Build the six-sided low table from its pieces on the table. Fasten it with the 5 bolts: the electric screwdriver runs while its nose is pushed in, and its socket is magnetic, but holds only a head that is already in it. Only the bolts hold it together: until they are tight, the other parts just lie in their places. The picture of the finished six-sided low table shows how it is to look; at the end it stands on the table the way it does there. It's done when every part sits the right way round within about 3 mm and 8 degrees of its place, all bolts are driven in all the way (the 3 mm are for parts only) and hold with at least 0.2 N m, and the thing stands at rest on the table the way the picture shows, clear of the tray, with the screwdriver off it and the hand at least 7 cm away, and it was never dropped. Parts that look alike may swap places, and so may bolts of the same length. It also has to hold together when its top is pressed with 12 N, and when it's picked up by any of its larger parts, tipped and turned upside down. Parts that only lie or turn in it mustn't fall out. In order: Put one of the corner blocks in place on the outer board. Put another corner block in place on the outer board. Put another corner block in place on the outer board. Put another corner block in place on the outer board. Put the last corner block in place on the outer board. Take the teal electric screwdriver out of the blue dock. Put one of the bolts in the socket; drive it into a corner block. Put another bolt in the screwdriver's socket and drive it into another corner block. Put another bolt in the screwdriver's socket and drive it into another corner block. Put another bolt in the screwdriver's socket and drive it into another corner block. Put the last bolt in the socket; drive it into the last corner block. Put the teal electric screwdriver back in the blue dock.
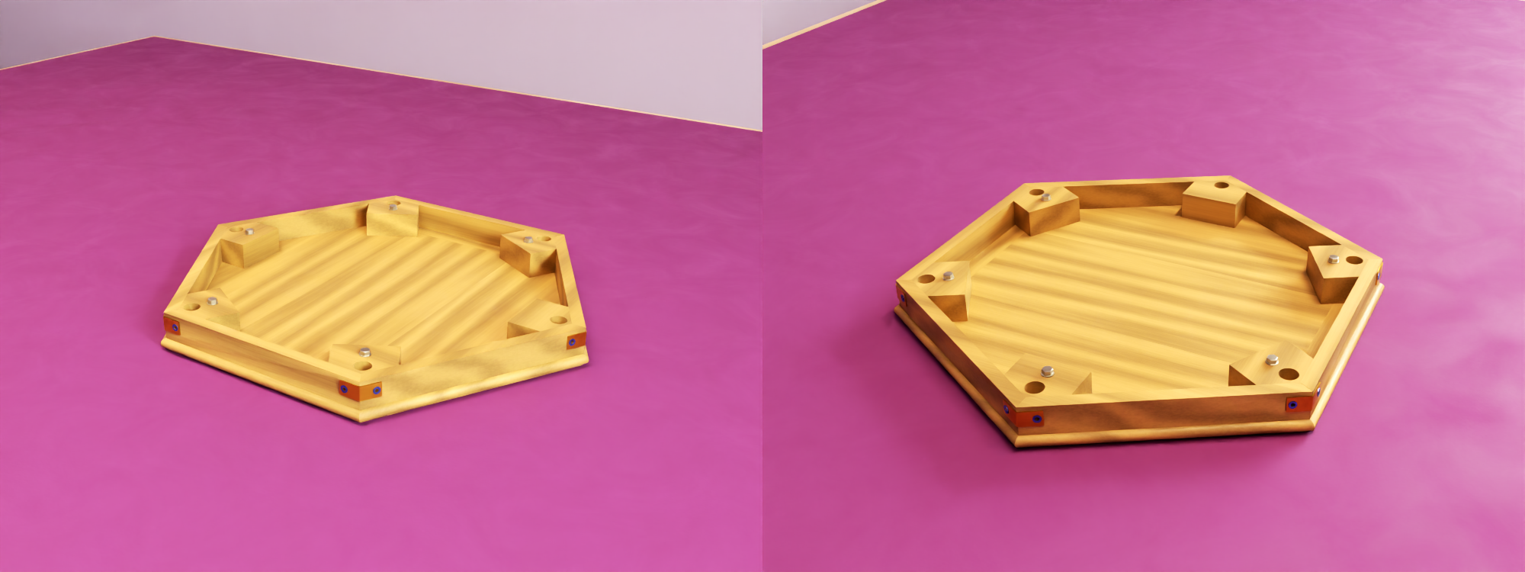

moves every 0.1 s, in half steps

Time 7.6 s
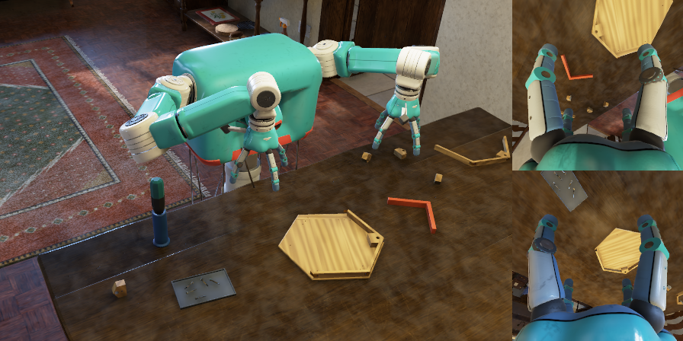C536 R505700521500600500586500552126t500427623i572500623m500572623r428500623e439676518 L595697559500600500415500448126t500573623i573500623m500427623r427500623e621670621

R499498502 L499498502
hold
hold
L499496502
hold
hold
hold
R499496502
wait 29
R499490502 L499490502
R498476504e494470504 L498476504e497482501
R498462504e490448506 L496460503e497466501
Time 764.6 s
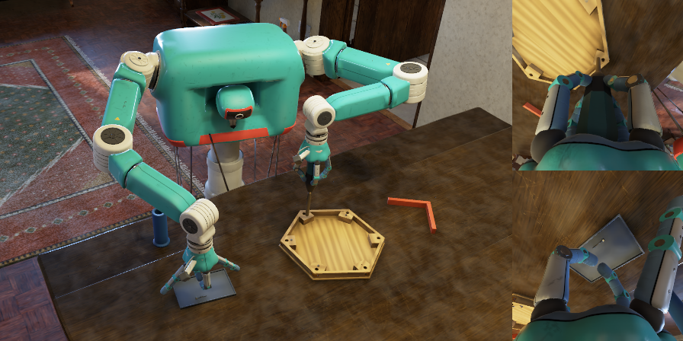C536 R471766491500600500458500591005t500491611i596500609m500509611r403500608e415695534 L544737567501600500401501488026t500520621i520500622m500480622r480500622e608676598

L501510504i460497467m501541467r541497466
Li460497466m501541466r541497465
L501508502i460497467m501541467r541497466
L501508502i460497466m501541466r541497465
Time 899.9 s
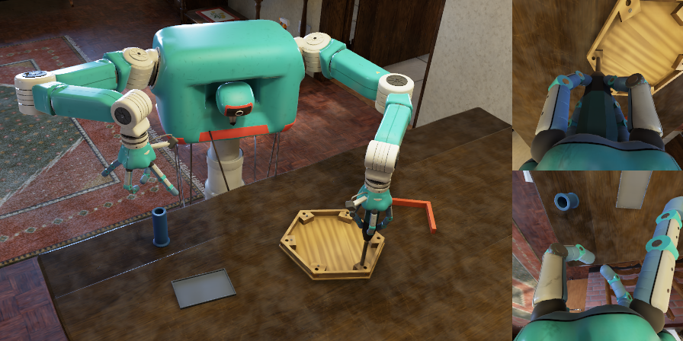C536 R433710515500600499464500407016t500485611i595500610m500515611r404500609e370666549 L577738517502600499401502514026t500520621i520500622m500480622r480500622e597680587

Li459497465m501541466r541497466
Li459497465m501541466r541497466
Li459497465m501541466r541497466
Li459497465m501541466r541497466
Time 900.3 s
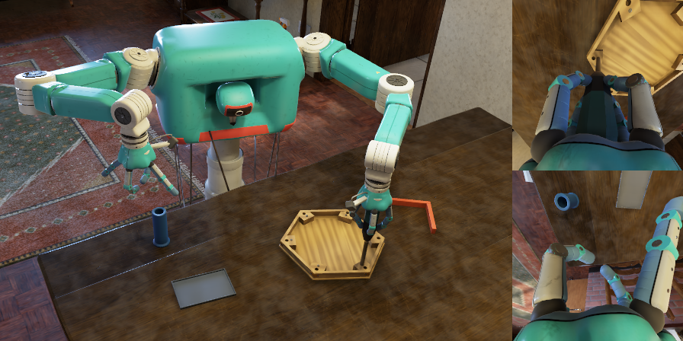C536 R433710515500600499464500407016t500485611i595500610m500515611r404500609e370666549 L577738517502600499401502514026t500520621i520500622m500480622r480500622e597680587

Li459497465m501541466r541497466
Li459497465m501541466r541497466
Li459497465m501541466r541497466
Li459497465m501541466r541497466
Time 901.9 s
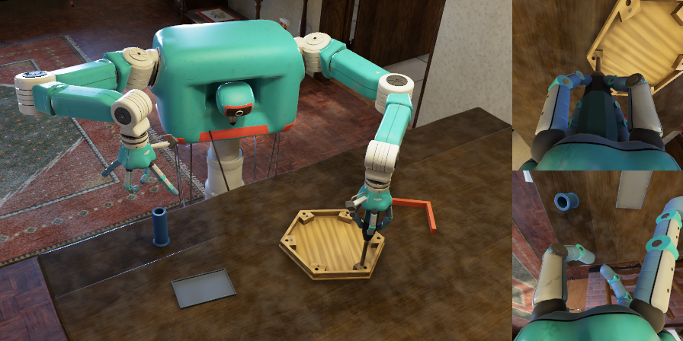C536 R433710515500600499464500407016t500485611i595500610m500515611r404500609e370666549 L577738517502600499401502514026t500520621i520500622m500480622r480500622e597680587

Li459497465m501541466r541497466
L501510502i459497465m501541466r541497466
Li459497465m501541466r541497466
Li459497465m501541466r541497466
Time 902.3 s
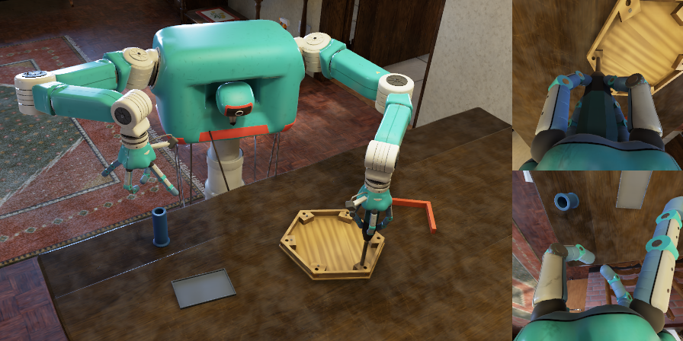C536 R433710515500600499464500407016t500485611i595500610m500515611r404500609e370666549 L577738517502600500401502514026t500520621i520500622m500480622r480500622e597680587

Li459497465m501541466r541497466
Li459497465m501541466r541497466
Li459497465m501541466r541497466
Li459497465m501541466r541497466
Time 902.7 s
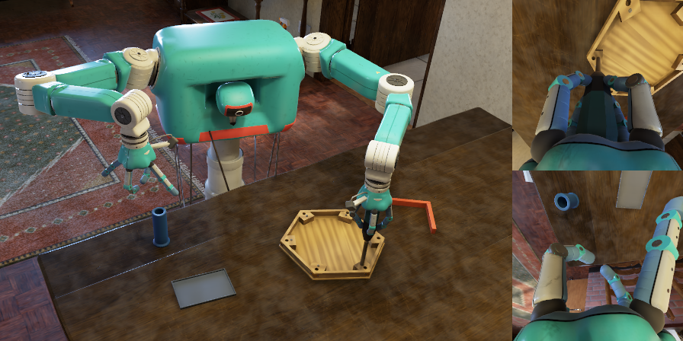C536 R433710515500600499464500407016t500485611i595500610m500515611r404500609e370666549 L577738517502600499401502514026t500520621i520500622m500480622r480500622e597680587

Li459497465m501541466r541497466
Li459497465m501541466r541497466
Li459497465m501541466r541497466
Li459497465m501541466r541497466
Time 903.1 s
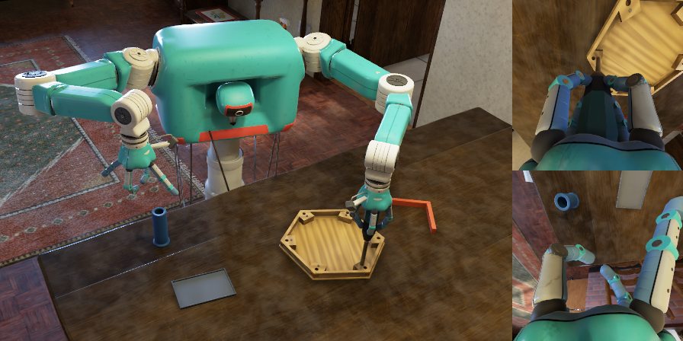C536 R433710515500600499464500407016t500485611i595500610m500515611r404500609e370666549 L577738517502600499401502514026t500520621i520500622m500480622r480500622e597680587

Li459497465m501541466r541497466
Li459497465m501541466r541497466
Li459497465m501541466r541497466
Li459497465m501541466r541497466
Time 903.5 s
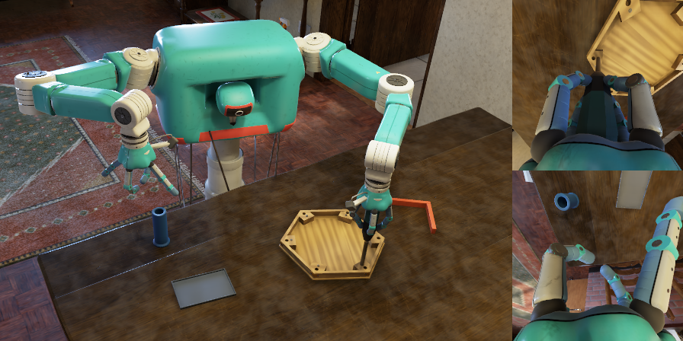C536 R433710515500600499464500407016t500485611i595500610m500515611r404500609e370666549 L577738517502600499401502514026t500520621i520500622m500480622r480500622e597680587

Li459497465m501541466r541497466
Li459497465m501541466r541497466
Li459497465m501541466r541497466
Li459497465m501541466r541497466
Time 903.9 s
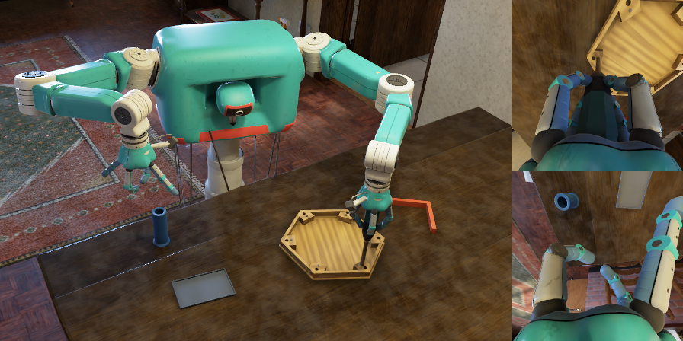C536 R433710515500600499464500407016t500485611i595500610m500515611r404500609e370666549 L577738517502600499401502514026t500520621i520500622m500480622r480500622e597680587

Li459497465m501541466r541497466
Li459497465m501541466r541497466
Li459497465m501541466r541497466
Li459497465m501541466r541497466
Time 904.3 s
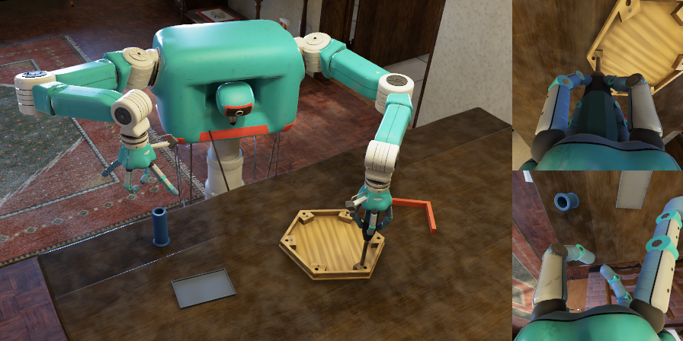C536 R433710515500600499464500407016t500485611i595500610m500515611r404500609e370666549 L577738517502600499401502514026t500520621i520500622m500480622r480500622e597680587

Li459497465m501541466r541497466
Li459497465m501541466r541497466
Li459497465m501541466r541497466
Li459497465m501541466r541497466
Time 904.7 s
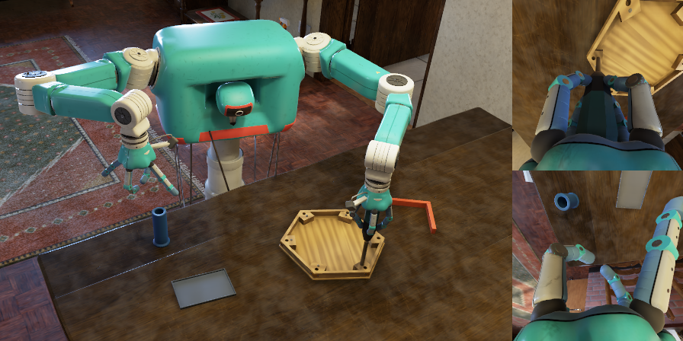C536 R433710515500600499464500407016t500485611i595500610m500515611r404500609e370666549 L577738517502600499401502514026t500520621i520500622m500480622r480500622e597680587

Li459497465m501541466r541497466
Li459497465m501541466r541497466
Li459497465m501541466r541497466
Li459497465m501541466r541497466
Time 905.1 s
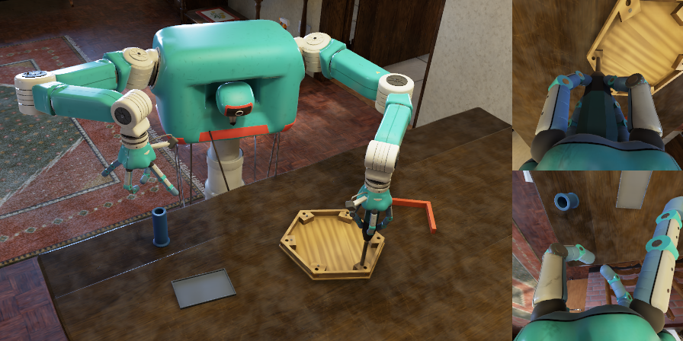C536 R433710515500600499464500407016t500485611i595500610m500515611r404500609e370666549 L577738517502600499401502514026t500520621i520500622m500480622r480500622e597680587

Li459497465m501541466r541497466
Li459497465m501541466r541497466
Li459497465m501541467r541497467
Li459497465m501541467r541497467
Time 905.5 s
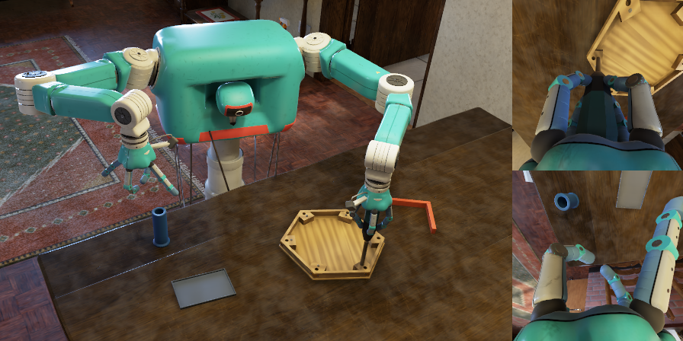C536 R433710515500600499464500407016t500485611i595500610m500515611r404500609e370666549 L577738517502600499401502514026t500520621i520500622m500480622r480500622e597680587

Li459497465m501541466r541497466
Li459497465m501541466r541497466
Li459497465m501541466r541497466
Li459497465m501541466r541497466
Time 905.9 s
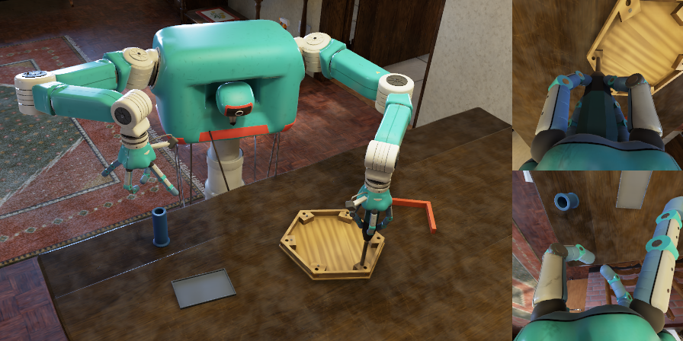C536 R433710515500600499464500407016t500485611i595500610m500515611r404500609e370666549 L577738517502600499401502514026t500520621i520500622m500480622r480500622e597680587

Li459497465m501541466r541497466
Li459497465m501541467r541497467
Li459497465m501541467r541497467
Li459497465m501541466r541497466
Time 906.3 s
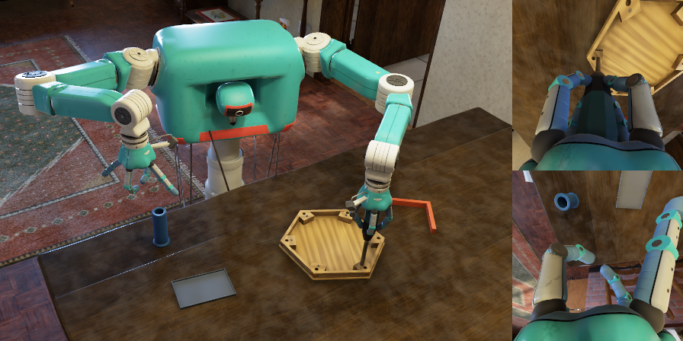C536 R433710515500600499464500407016t500485611i595500610m500515611r404500609e370666549 L577738517502600499401502514026t500520621i520500622m500480622r480500622e597680587

Li459497465m501541466r541497466
Li459497465m501541466r541497466
Li459497465m501541466r541497466
Li459497465m501541467r541497467
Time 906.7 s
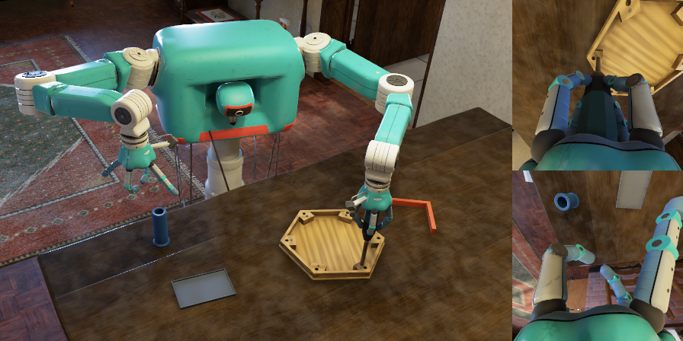C536 R433710515500600499464500407016t500485611i595500610m500515611r404500609e370666549 L577738517502600499401502514026t500520621i520500622m500480622r480500622e597680587

Li459497465m501541467r541497467
Li459497465m501541466r541497466
Li459497465m501541466r541497466
Li459497465m501541466r541497466
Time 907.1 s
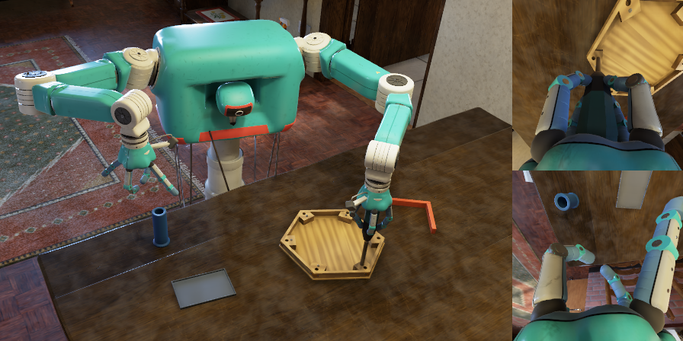C536 R433710515500600499464500407016t500485611i595500610m500515611r404500609e370666549 L577738517502600500401502514026t500520621i520500622m500480622r480500622e597680587

Li459497465m501541467r541497467
Li459497465m501541467r541497467
Li459497465m501541466r541497466
Li459497465m501541466r541497466
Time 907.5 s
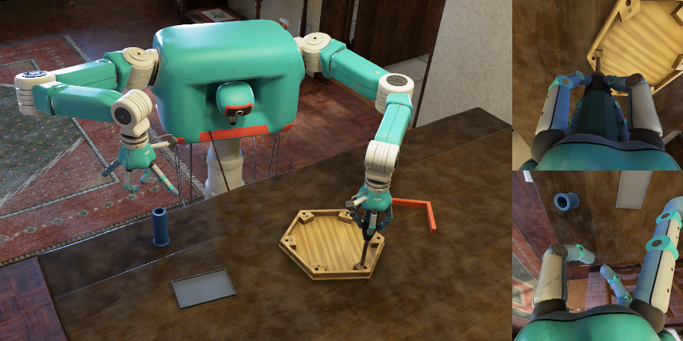C536 R433710515500600499464500407016t500485611i595500610m500515611r404500609e370666549 L577738517502600500401502514026t500520621i520500622m500480622r480500622e597680587

Li459497465m501541466r541497466
Li459497465m501541466r541497466
Li459497465m501541467r541497467
Li459497465m501541467r541497467
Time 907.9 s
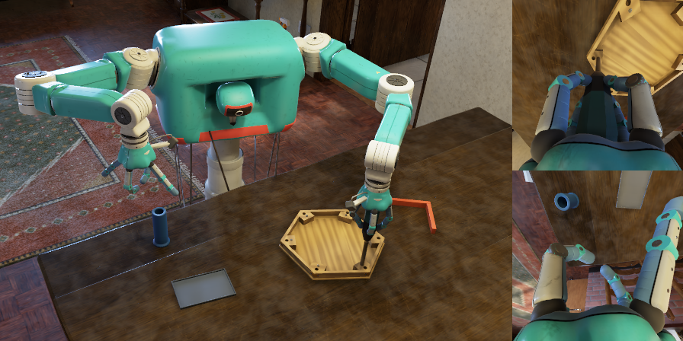C536 R433710515500600499464500407016t500485611i595500610m500515611r404500609e370666549 L577738517502600499401502514026t500520621i520500622m500480622r480500622e597680587

Li459497465m501541466r541497466
Li459497465m501541466r541497466
Li459497465m501541466r541497466
Li459497465m501541467r541497467
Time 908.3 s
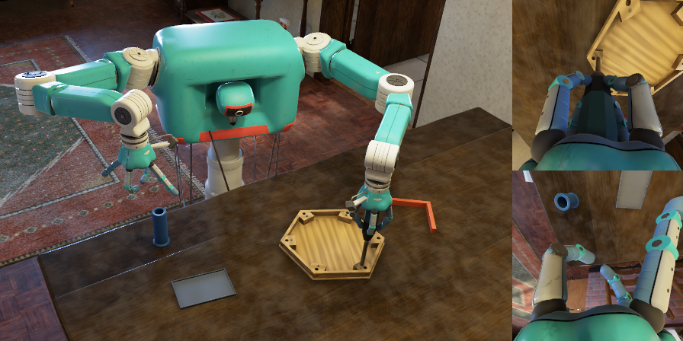C536 R433710515500600499464500407016t500485611i595500610m500515611r404500609e370666549 L577738517502600499401502514026t500520621i520500622m500480622r480500622e597680587

Li459497465m501541467r541497467
Li459497465m501541466r541497466
Li459497465m501541466r541497466
Li459497465m501541466r541497466
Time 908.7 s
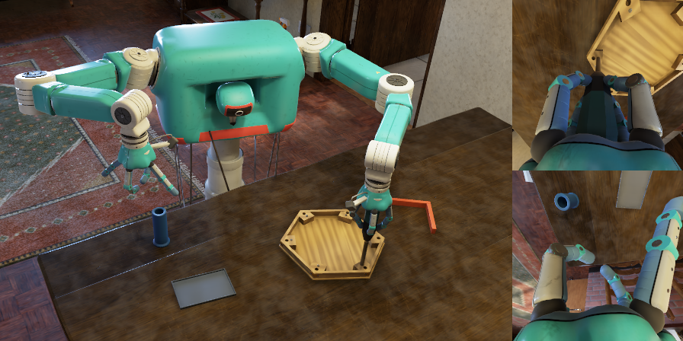C536 R433710515500600499464500407016t500485611i595500610m500515611r404500609e370666549 L577738517502600499401502514026t500520621i520500622m500480622r480500622e597680587

Li459497465m501541467r541497467
Li459497465m501541467r541497467
Li459497465m501541466r541497466
Li459497465m501541466r541497466
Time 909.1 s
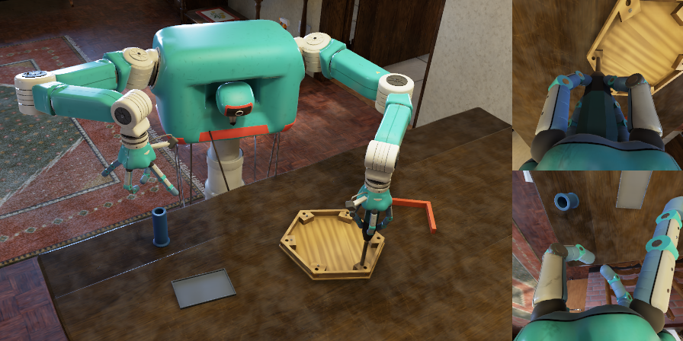C536 R433710515500600499464500407016t500485611i595500610m500515611r404500609e370666549 L577738517502600499401502514026t500520621i520500622m500480622r480500622e597680587

Li459497465m501541466r541497466
Li459497465m501541467r541497467
Li459497465m501541467r541497467
Li459497465m501541466r541497466
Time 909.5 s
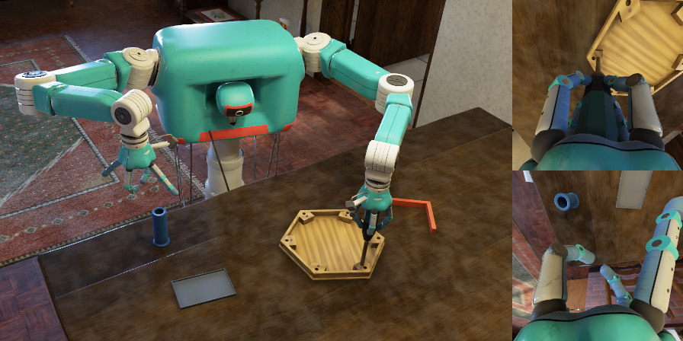C536 R433710515500600499464500407016t500485611i595500610m500515611r404500609e370666549 L577738517502600499401502514026t500520621i520500622m500480622r480500622e597680587

L501508502i459497465m501541466r541497466
L501504502i459497465m501541466r541497466
L509500505500500506500i459497465m501541466r541497466
L526500510496500520500i459497465m501541466r541497466
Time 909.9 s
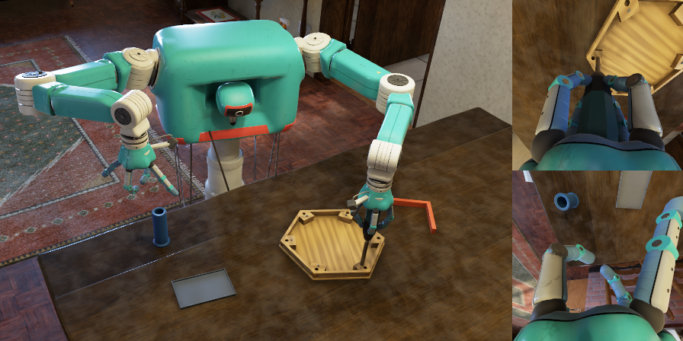C536 R433710515500600500464500407016t500485611i595500610m500515611r404500609e370666549 L577738518500600500401500514026t500520621i520500622m500480622r480500622e597680588

L544502515491500531500i459497465m501541466r541497466
L549506517490500535500i459497465m501542466r541497467
L547510516489500536500i459497465m501542465r541497466
L545514515489500536500i459497465m501542465r541497466
